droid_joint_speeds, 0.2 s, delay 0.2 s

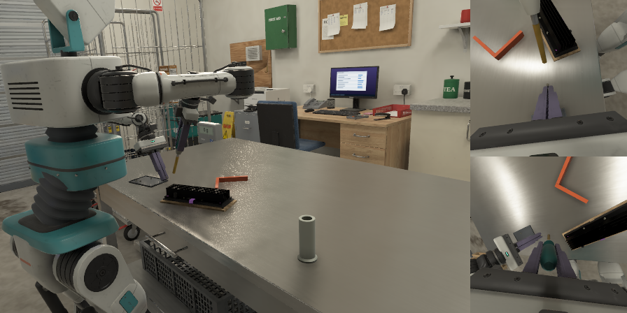R joints 90 32 -90 101 -81 68 101, 446 -7 190, 0 41 -91, -54 -77 -34, 30. L joints 73 45 -94 95 -81 56 -52, 455 112 44, -4 -46 -88, -100 8 0, 2. Torso joints 362. Base. Camera -490 -983 472, 77 59 -25, 59 -80 -6

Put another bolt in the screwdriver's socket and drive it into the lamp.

[-0.03, -0.05, -0.02, -0.02, -0.04, -0.03, 0.02, 1.00, -0.09, 0.04, 0.03, 0.00, 0.07, -0.11, -0.06, 1.00, 0.000, 0.000, 0.000, 0.00]
